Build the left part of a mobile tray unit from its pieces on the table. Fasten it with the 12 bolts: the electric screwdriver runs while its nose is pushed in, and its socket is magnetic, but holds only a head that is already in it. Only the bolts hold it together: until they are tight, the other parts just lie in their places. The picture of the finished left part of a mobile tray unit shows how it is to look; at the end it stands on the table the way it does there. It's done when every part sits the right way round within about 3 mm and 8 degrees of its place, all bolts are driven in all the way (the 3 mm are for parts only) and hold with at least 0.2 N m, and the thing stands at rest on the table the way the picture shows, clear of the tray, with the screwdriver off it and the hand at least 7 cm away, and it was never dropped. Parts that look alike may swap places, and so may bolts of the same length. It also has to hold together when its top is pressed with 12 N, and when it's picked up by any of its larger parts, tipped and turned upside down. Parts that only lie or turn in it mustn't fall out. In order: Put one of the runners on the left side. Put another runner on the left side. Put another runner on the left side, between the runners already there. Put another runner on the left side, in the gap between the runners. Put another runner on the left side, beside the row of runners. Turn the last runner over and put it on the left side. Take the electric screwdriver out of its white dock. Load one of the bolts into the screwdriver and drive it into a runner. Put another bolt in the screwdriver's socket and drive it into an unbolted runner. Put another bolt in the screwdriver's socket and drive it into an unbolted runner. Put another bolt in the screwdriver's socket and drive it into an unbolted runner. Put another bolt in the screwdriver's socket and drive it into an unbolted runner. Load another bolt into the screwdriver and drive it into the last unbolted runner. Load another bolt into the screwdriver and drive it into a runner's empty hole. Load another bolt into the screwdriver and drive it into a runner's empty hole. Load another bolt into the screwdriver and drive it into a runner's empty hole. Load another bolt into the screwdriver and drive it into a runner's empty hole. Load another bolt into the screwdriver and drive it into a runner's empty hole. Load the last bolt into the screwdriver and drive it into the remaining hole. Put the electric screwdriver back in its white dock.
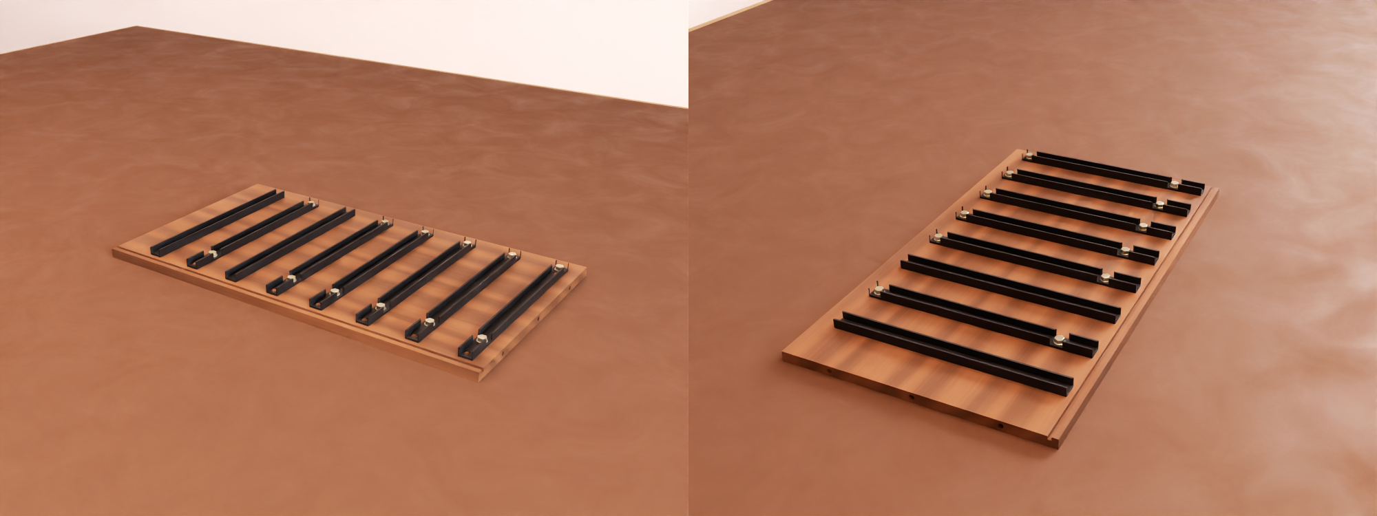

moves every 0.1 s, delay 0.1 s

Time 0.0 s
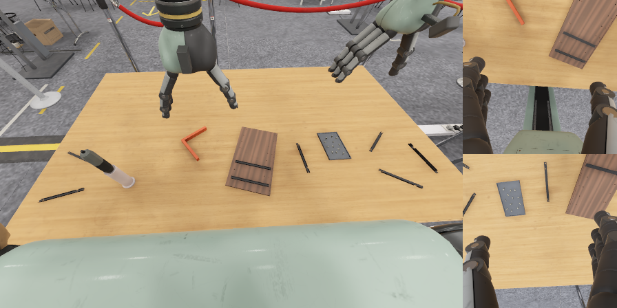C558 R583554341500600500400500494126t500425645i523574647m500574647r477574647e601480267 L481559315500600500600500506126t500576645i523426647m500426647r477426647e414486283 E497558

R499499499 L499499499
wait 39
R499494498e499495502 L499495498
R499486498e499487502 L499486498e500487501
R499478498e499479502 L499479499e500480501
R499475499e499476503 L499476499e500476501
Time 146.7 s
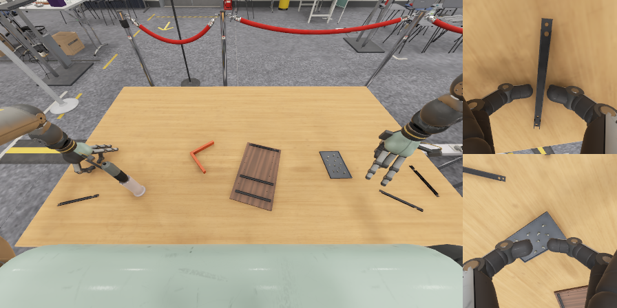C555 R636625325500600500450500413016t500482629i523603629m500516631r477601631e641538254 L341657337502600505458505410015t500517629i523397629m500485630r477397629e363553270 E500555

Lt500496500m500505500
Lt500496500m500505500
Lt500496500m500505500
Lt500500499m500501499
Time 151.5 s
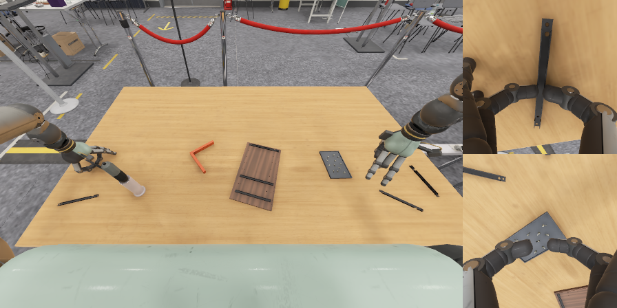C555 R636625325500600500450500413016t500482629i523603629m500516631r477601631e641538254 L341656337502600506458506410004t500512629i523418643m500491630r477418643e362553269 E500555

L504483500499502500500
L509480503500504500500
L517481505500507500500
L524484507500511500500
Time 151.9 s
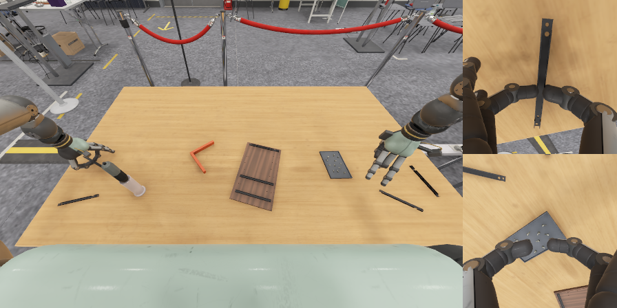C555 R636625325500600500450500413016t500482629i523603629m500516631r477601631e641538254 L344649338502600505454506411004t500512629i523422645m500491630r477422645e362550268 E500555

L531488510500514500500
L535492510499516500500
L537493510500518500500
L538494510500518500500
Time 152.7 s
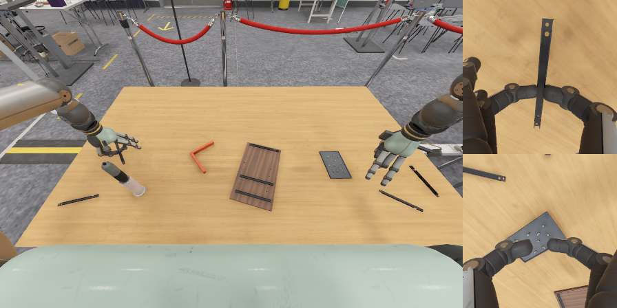C555 R636625325500600500450500413016t500482629i523603629m500516631r477601631e641538254 L374643347504600503417505444004t500512629i523422645m500491630r477422645e365546275 E500555

L539494507500518499500
L539496506500518499500
L541497505500518500500
L542497504500518500500e515494519
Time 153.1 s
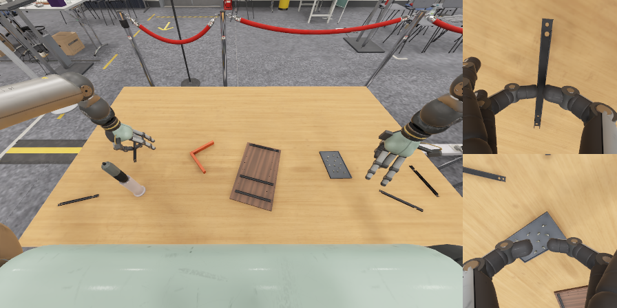C555 R636625325500600500450500413016t500482629i523603629m500516631r477601631e641538254 L392641350505600502405505469004t500512629i523422645m500491630r477422645e370545281 E500555

L541496504500517500500
L540495504500517499500
L541497503500518499500
L541497503501518500500
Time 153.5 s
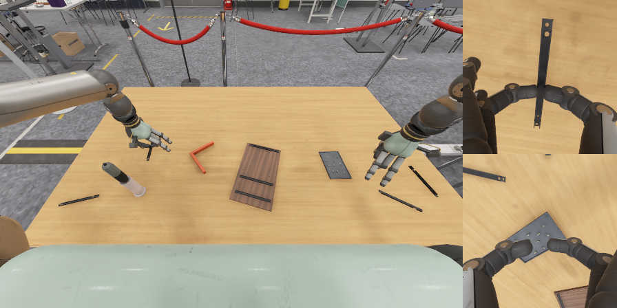C555 R636626325500600500450500413016t500482629i523603629m500516631r477601631e641538254 L410640352506600500400506495004t500512629i523422645m500491630r477422645e376543288 E500555

L540497503500518500500
L540497502500518500500e524495520
L540497502500518499500
L539497500500517499500
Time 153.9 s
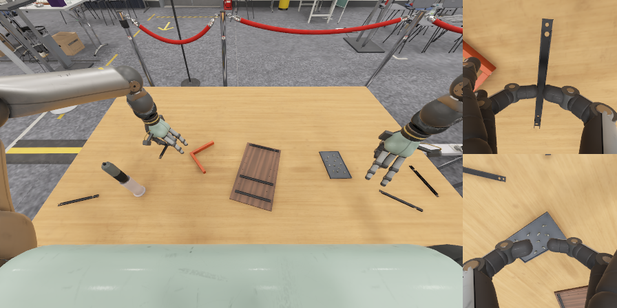C555 R636625325500600500450500413016t500482629i523603629m500516631r477601631e641538254 L428639354505600499403505523004t500512629i523422645m500491630r477422645e384541296 E500555

L540498500500517500500
L541499499500518500500
L541499498501518499500e529496517
L541499497501518499500
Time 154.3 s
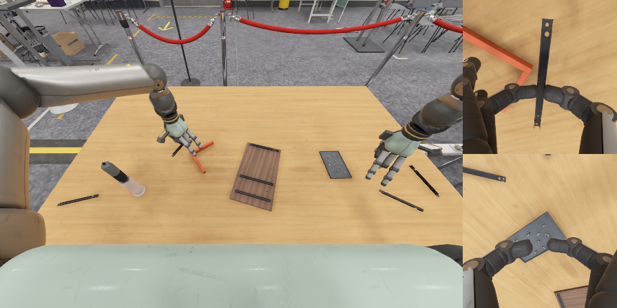C555 R636625325500600500450500413016t500482629i523603629m500516631r477601631e641538254 L446638354505600497412506548004t500512629i523422645m500491630r477422645e395540304 E500555

L542499496500518500500
L540500495500517500500
L540499494500518500500
L539499493500518500500
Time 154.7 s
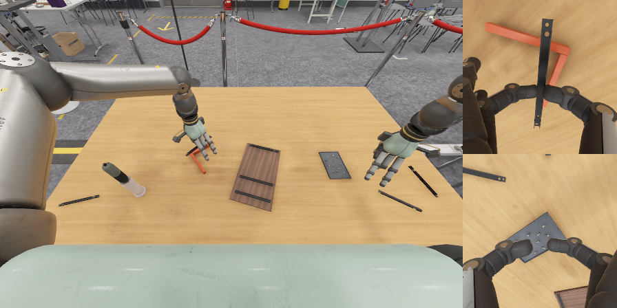C555 R636626325500600500450500413016t500482629i523603629m500516631r477601631e641538254 L464639353504600496428505569004t500512629i523422645m500491630r477422645e407540310 E500555

L540499492500518499500
L539499493501517499500m500508495
L538500492501518500500e535497506
L536501491500518500500
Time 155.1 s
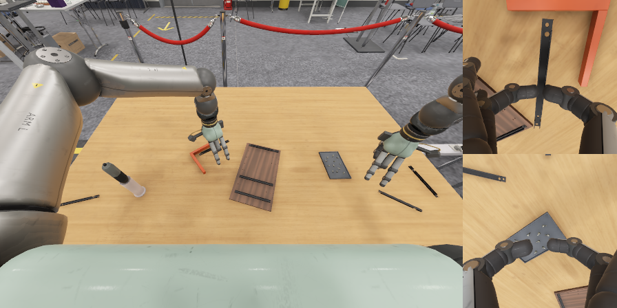C555 R636626325500600500450500413016t500482629i523603629m500516631r477601631e641538254 L481639350503600496450505586004t500512629i523422645m500491630r477422645e420539314 E500555

L537501490500518500500t500496498
L539500490500518499500
L537502488500518499500
L536502488500517500500m500507496
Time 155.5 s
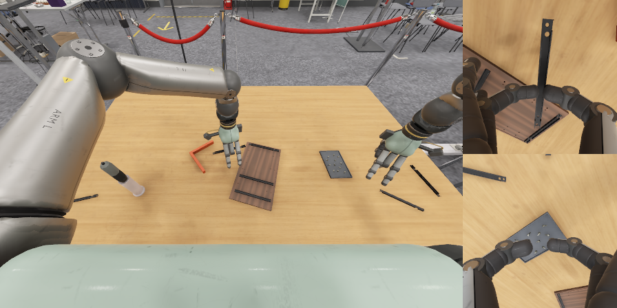C555 R636624325500600500450500413016t500482629i523603629m500516631r477601631e641538254 L498638346502600494475506597004t500513629i523422645m500491630r477422645e435537316 E500555

L536501488501518500500
L536501488501518500500
L535502487500517500500e539499495
L535503486500518499500
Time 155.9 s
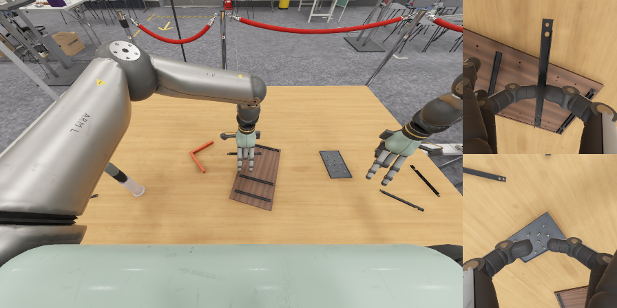C555 R635625325500600500450500413016t500482629i523603629m500516631r477601631e641538254 L514640341500600495502505600004t500513629i523422645m500491630r477422645e450537315 E500555

L531505488501516499500
L527509489500514500500
L520511492500510500500
L512513495500506500500
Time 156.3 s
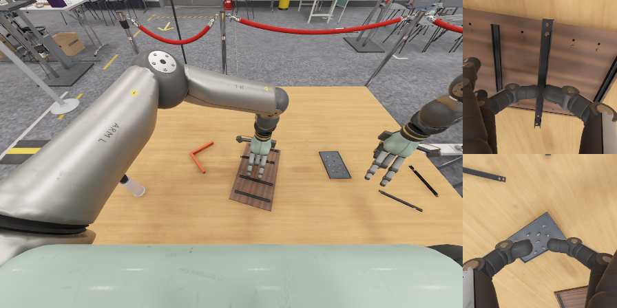C555 R635626325500600500450500413016t500482629i523603629m500516631r477601631e640538254 L527644337498600494525506597004t500513629i523422645m500491630r477422645e465539313 E500555

L506513496500504499500
L501510498
L499505499
hold
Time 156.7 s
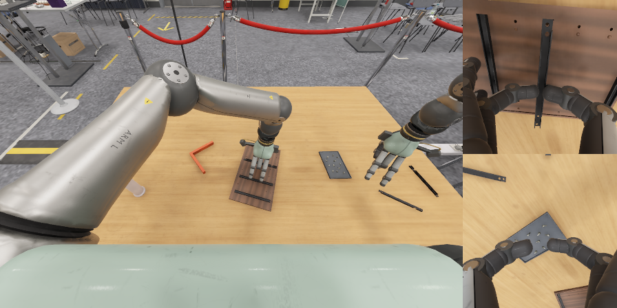C555 R635626325500600500450500413016t500482629i523603629m500516631r477601631e640538254 L530649336499600494529506595004t500513629i523422645m500491630r477422645e469543311 E500555

hold
hold
L499499499
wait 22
L499501499t500497498m500505497
L499504499
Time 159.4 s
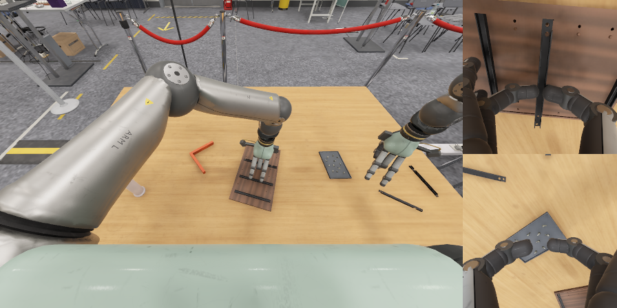C555 R635626325500600500450500413016t500482629i523603629m500516631r477601631e640538254 L530650336499600494529506595004t500513629i523422645m500491630r477422645e470543311 E500555

L499508499i500498499m500504498r500498499
L499510499t500498499i500496498r500496498
L499510499i500495497m500503498r500495497
L499507499i500494497r500494497
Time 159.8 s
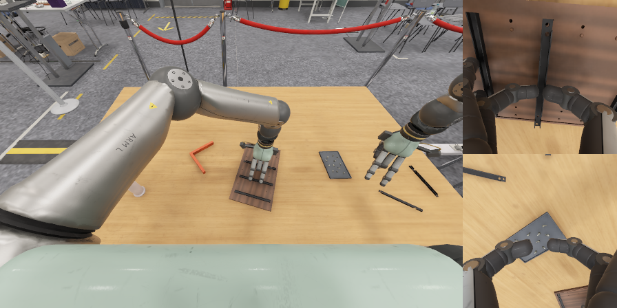C555 R635626325500600500450500413016t500482629i523603629m500516631r477601631e640538254 L530653336499600494529506595004t500513629i523419644m500491630r477419644e470546311 E500555

L499504499501500499500i500495498r500495498
Li500496498r500496498
Lm500503499r500497498
L499499499i500498499
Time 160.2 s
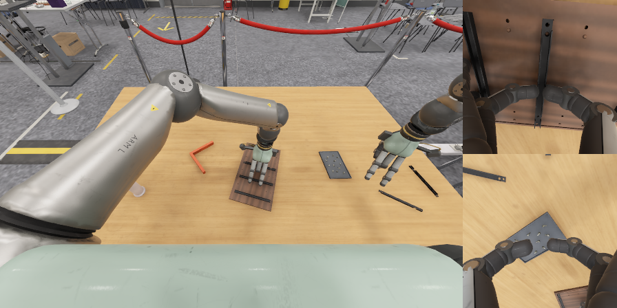C555 R635626325500600500450500413016t500482629i523603629m500516631r477601631e640538254 L530655336500600495529505595004t500513629i523413640m500491630r477413641e470547311 E500555

Li500498499r500498499
Li500498499r500498499
hold
Li500499499
Li500499499
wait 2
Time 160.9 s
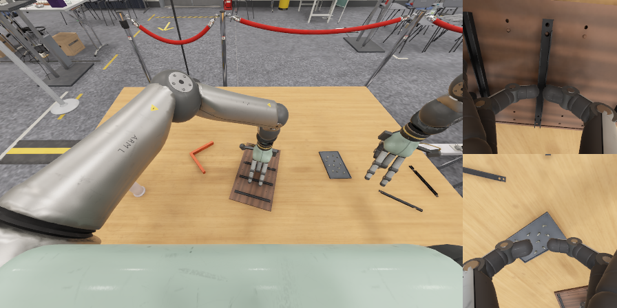C555 R635626325500600500450500413016t500482629i523603629m500516631r477601631e640538254 L530655336500600495529505595004t500513629i523409638m500491630r477410639e470547311 E500555

Lr500499499
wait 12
L499500499500499500500
hold
L499501498
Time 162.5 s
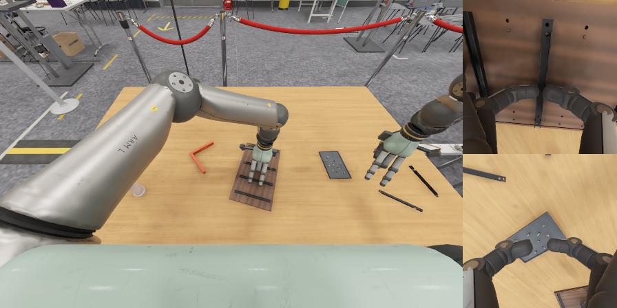C555 R635626325500600500450500413016t500482629i523603629m500516631r477601631e640538254 L530655336500600495529505596004t500513629i523409638m500491630r477409638e470547311 E500555

L499501498
L499501498
L499501498
hold
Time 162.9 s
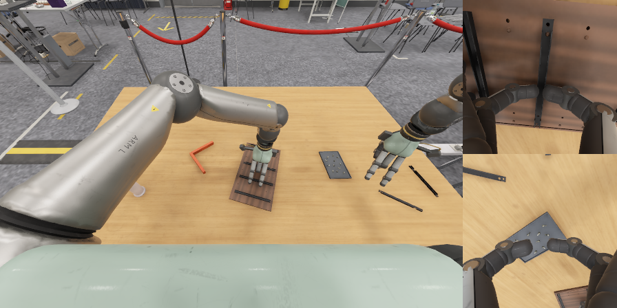C555 R635626325500600500450500413016t500482629i523603629m500516631r477601631e640538254 L530656336500600495528505596003t500512629i523409638m500492631r477409638e470548311 E500555

L499501499
hold
Lt500498499
L499500499500500500500
hold
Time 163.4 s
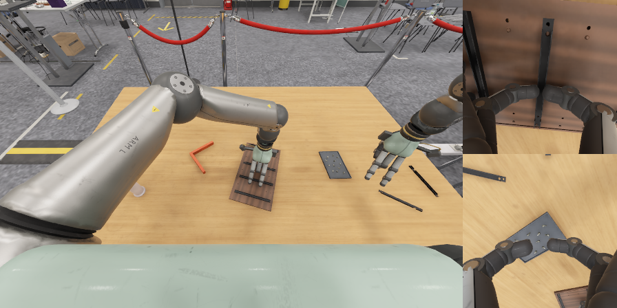C555 R635626325500600500450500413016t500482629i523603629m500516631r477601631e640538254 L530656336500600495529505596003t500512629i523409638m500492630r477409638e470548311 E500555

hold
hold
hold
hold
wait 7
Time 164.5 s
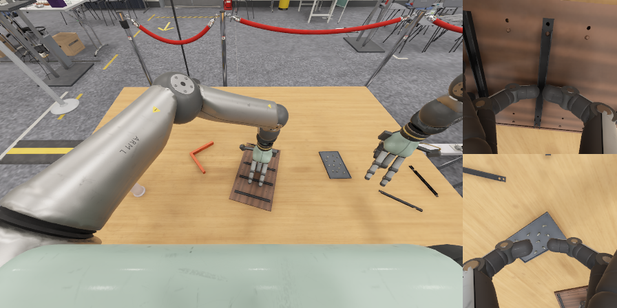C555 R635626325500600500450500413016t500482629i523603629m500516631r477601631e640538254 L530656336499600494529506596003t500512629i523409638m500492630r477409638e471548311 E500555

hold
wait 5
Lt500499499i500497498m500500499r500497498
Lt500501500i500495497m500499500r500495497
Li500496497m500498500
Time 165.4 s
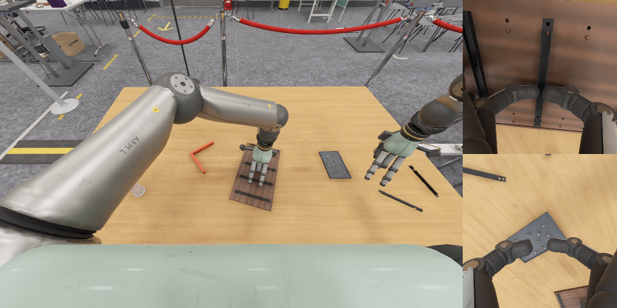C555 R635626325500600500450500413016t500482629i523603629m500516631r477601631e640538254 L530656336499600495529505596003t500512629i523407637m500492630r477408637e471548311 E500555

hold
Lt500502500m500497500
hold
L499499499t500503500m500497500
Lt500502500i500497498r500498498
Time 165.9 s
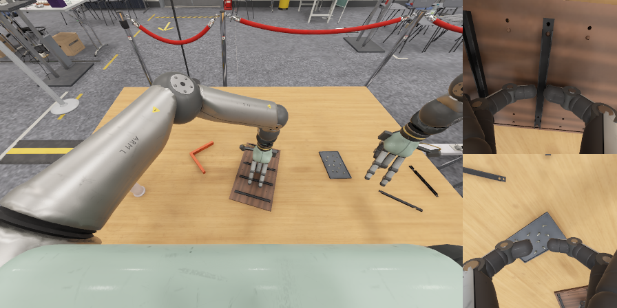C555 R635626325500600500450500413016t500482629i523603629m500516631r477601631e640538254 L530656336499600495529505596009t500514629i523404635m500488630r477404635e470548311 E500555

Lt500501500i500495496r500496496
Li500495496r500495495
L499498499i500496497r500495496
L499497499
L499493499t500502500i500499499m500497500
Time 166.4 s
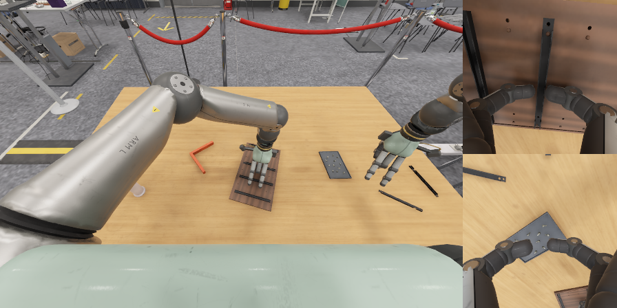C555 R635626325500600500450500413016t500482629i523603629m500516631r477601631e640538254 L530656336499600495529505596011t500515628i523399630m500487630r477399630e470548311 E500555

L498487499
L498482499
L499481499
L500484499
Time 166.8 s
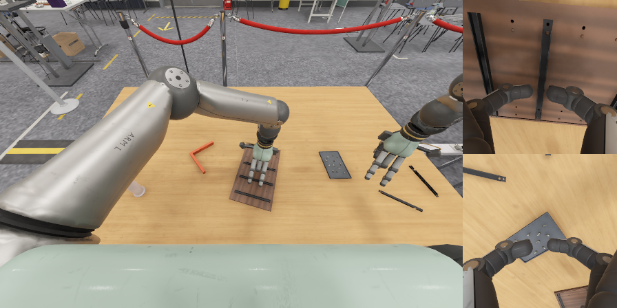C555 R635626325500600500450500413016t500482629i523603629m500516631r477601631e640538254 L530652336499600495529505596015t500517629i523398630m500484630r477398629e469545312 E500555

L499492499
hold
hold
hold
hold
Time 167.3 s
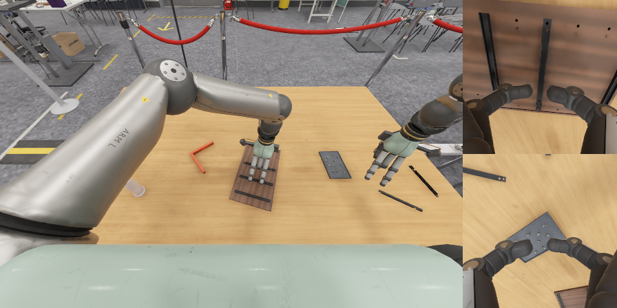C555 R635626325500600500450500413016t500482629i523603629m500516631r477601631e640538254 L530648336499600495529505596016t500517629i523398629m500484630r477398629e469543312 E500555

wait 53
B500496500
B499486500
B498472500
B498461500
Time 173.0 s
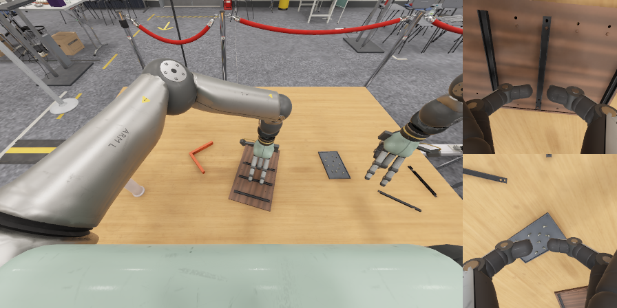C555 R636625325500600500450500413016t500482629i523603629m500516631r477601631e642538254 L531648336500600495529505596016t500517629i523398629m500484630r477398629e470543312 E500555

B498456500
B498458500
B498467500
B499480500
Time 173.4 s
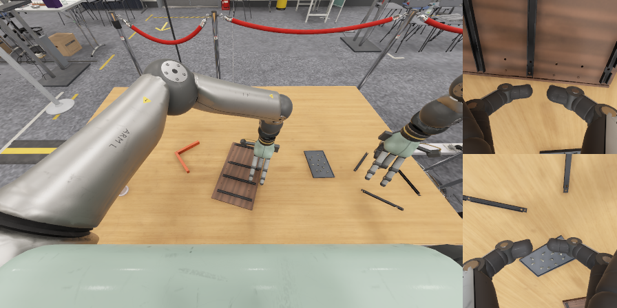C555 R635627325499600500450499413016t500482629i523603629m500516631r477601631e639538254 L530648336499600495529505596016t500517629i523398629m500484630r477398629e468543312 E500555

hold
hold
hold
hold
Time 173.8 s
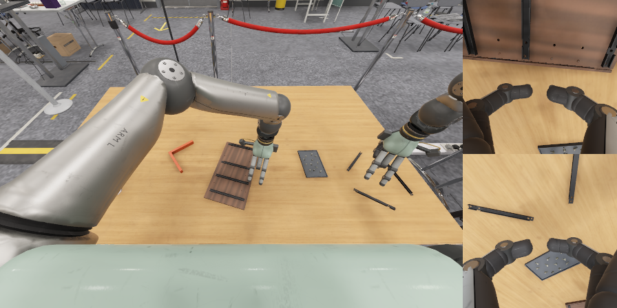C555 R635625325500600500450500413016t500482629i523603629m500516631r477601631e640538254 L529648336500600495529505596016t500517629i523398629m500484630r477398629e468542312 E500555

hold
hold
hold
hold
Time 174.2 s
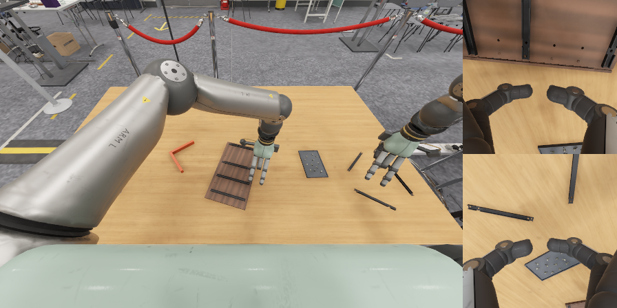C555 R635626325500600500450500413016t500482629i523603629m500516631r477601631e640538254 L530648336499600495529505596016t500517629i523398629m500484630r477398629e468543312 E500555

hold
hold
hold
hold
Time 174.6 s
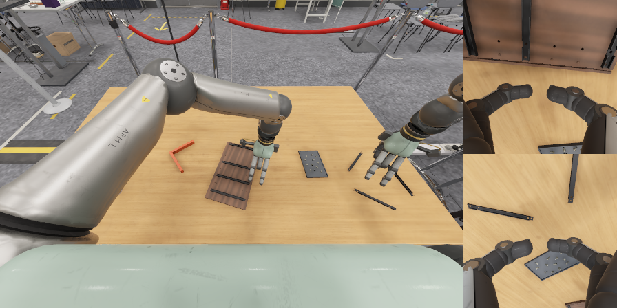C555 R635626325500600500450500413016t500482629i523603629m500516631r477601631e640538254 L530648336500600495529505596016t500517629i523398629m500484630r477398629e469543312 E500555

hold
hold
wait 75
R500500501500497500500 L494497500
R502501503500492500500 L487494501
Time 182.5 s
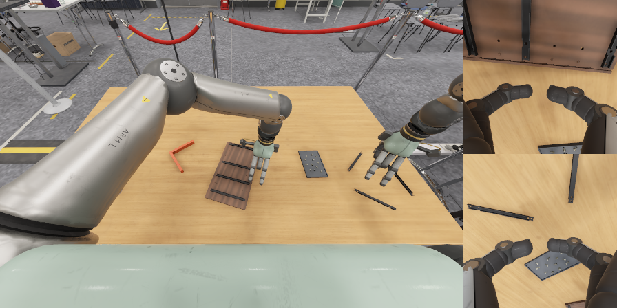C555 R635626325500600500450500413016t500482629i523603629m500516631r477601631e640538254 L530648336499600495529505596016t500517629i523398629m500484630r477398629e469543312 E500555

R504503507499485500500 L478489503501499500500
R506506510499478500500 L469485505
R508508513499472499500 L459482507500498500500
R510510516499467499500e491500524 L452481508500498500500
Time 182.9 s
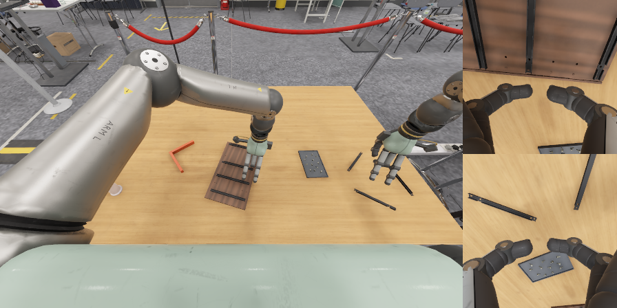C555 R637628328500600498470498405016t500482629i523603629m500516631r477601631e639536259 L521644338499600496528504596016t500517629i523398629m500484630r477398629e459539314 E500555

R511513517499465500500 L450480509501498500500
R511516516499465500500e489506526 L450480509501498500500
R511517517500466500500 L449482508
R510518517500466500500e488513526 L448485508500498500500
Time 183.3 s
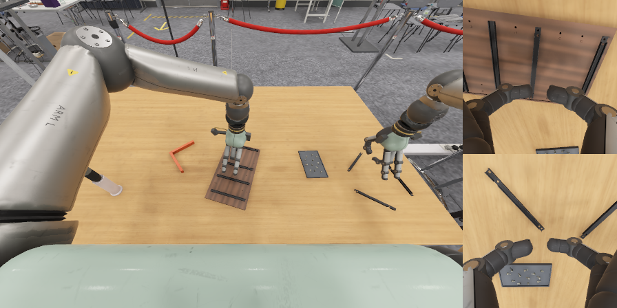C555 R643634336501600496521496402016t500482629i523603629m500516631r477601631e635537269 L500636341500600497525503597016t500517629i523398629m500484630r477398629e439531315 E500555

R509520515499469499500 L446487508501498500500
R506524511499476499500e489517521 L446489508501498500500
R504523507500483499500 L445490508500498501500e463491487
R503521503501490500500 L447490508500498501500
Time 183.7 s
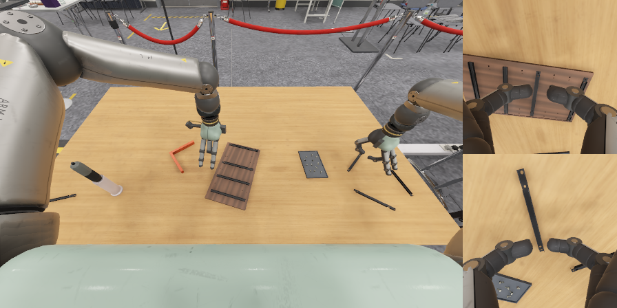C555 R647644343503600495562494421016t500482629i523603629m500516631r477601631e630543279 L477630345500600498522502598016t500517629i523398629m500484630r477398629e419527311 E500555

R502516501 L447491507501498500500
R500511499e497512505 L446494507501498500500
R498505499500500499500 L450496508501498500500
L457498507501498501500
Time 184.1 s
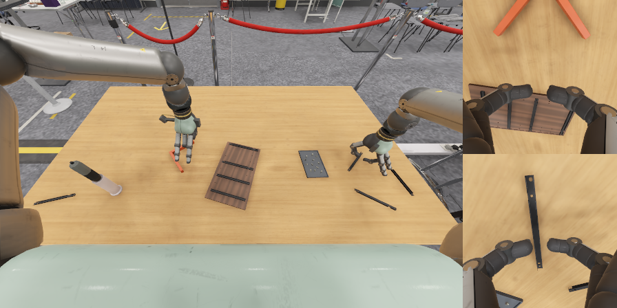C555 R648652344503600496569495427016t500482629i523603629m500516631r477601631e628549281 L455627349500600499519501598016t500517629i523398629m500484630r477398629e403524304 E500555

L468499505
R500498499 L479497503500499500500
L489497501
hold
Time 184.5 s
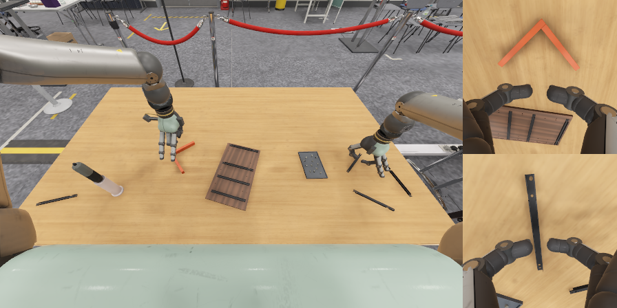C555 R648654344504600495569494427016t500482629i523603629m500516631r477601631e628551282 L441628352500600500517500599016t500517629i523398629m500484630r477398629e396524300 E500555

L499499499
hold
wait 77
R499499499
R499500499
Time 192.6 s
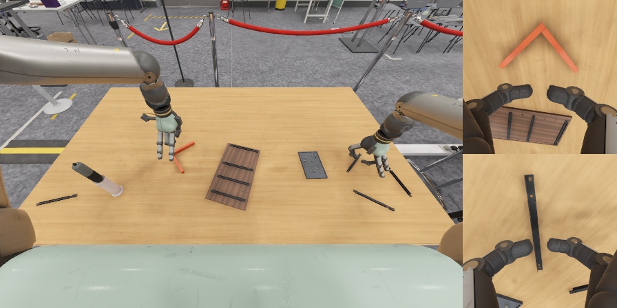C555 R648654344504600496568494427016t500482629i523603629m500516631r477601631e628551282 L440627352500600500517500599016t500517629i523398629m500484630r477398629e395524300 E500555

R498502500
R498503500
R498503499501499500500
R498503499
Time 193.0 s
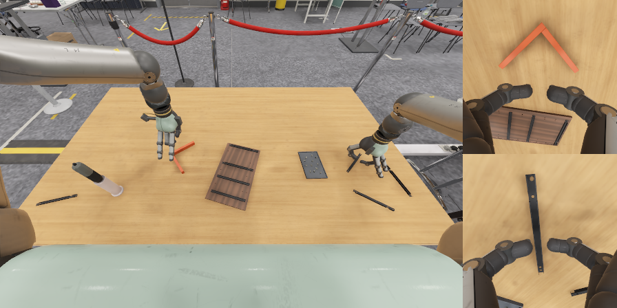C555 R648656344504600496569494427016t500482629i523603629m500516631r477601631e628551282 L440627352500600500517500599016t500517629i523398629m500484630r477398629e395524300 E500555

R499503499
R499504500
R499504500
R499504499
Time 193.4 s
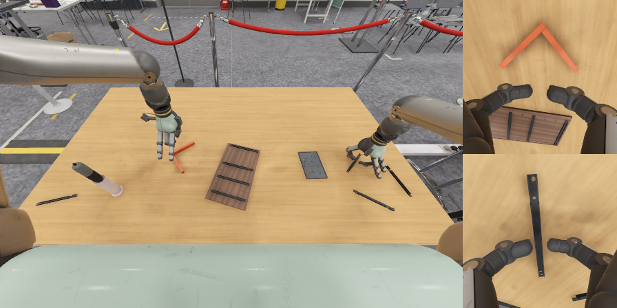C555 R648658345504600496569495428016t500482629i523603629m500516631r477601631e628552282 L440627352500600500517500599016t500517629i523398629m500484630r477398629e395524300 E500555

R499504499
R499503499
R499502499
R499502499
